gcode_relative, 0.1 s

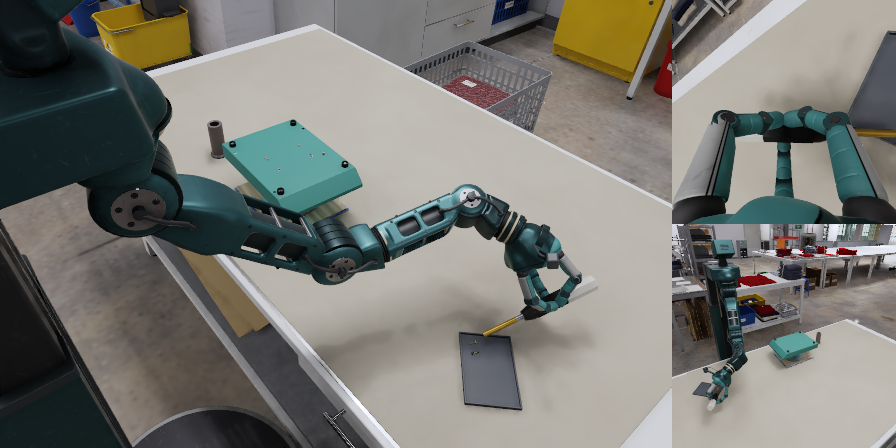R 651 -328 83, 11 -64 -76, -51 63 -59, 16, tips 0 -8 143, 6 4 144, -29 17 153. Base. Camera -33 -556 813, 46 59 -67, 79 -61 1

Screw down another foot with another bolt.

G91 G1 X-0.6 Y0.4 Z-0.7 A0.0 B0.0 C0.0 S1.0
